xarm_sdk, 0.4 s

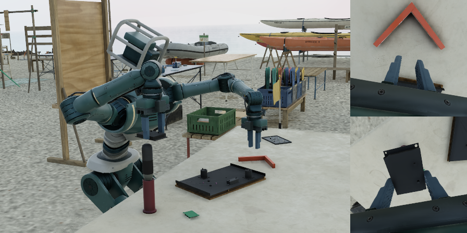R 364 -454 1033, 0 0 -100, 27 96 0, 59. L 526 146 853, 1 1 -100, 91 -40 0, 29. Base. Camera 1064 -1687 1379, -44 88 -20, 90 44 -3
right.set_servo_cartesian([363.6, -453.8, 1032.6, 179.8, -0.2, 164.2])
right.set_gripper_position(453)
left.set_servo_cartesian([526.2, 146.3, 852.8, 179.9, -0.6, 66.1])
left.set_gripper_position(224)
base.move(0.0, 0.0, 0.0)

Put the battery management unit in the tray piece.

right.set_servo_cartesian([363.7, -454.4, 1032.8, 179.8, -0.1, 164.1])
right.set_gripper_position(379)
left.set_servo_cartesian([526.1, 146.1, 852.6, 179.9, -0.6, 66.1])
base.move(0.0, 48.8, 0.0)
